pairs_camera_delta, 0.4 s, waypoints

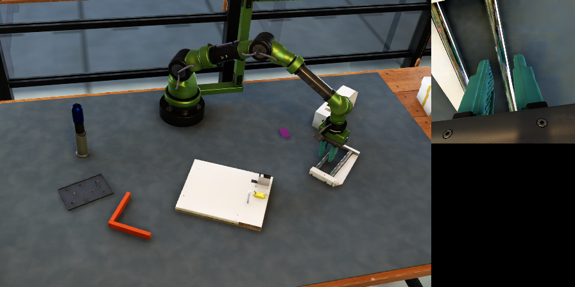R 385 40 1791, -7 74 67, -80 -44 41, 26. Camera 1243, 7 -73 -68

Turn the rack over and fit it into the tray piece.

position x=-1 y=+9 z=+10
